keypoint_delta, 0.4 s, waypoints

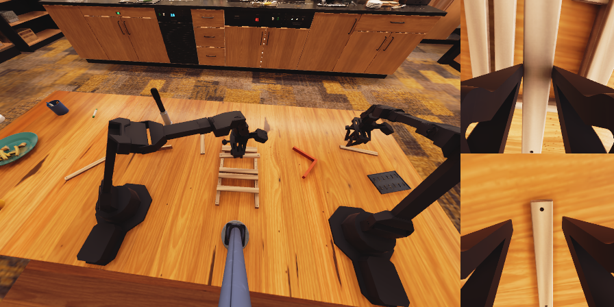R 606 605 511, 1 100 -1, 27 0 96, 40. L 28 555 398, 0 100 1, 0 -1 100, 22. Camera 659, 0 81 59, 100 0 0

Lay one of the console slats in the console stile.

L505535515501500494496500504
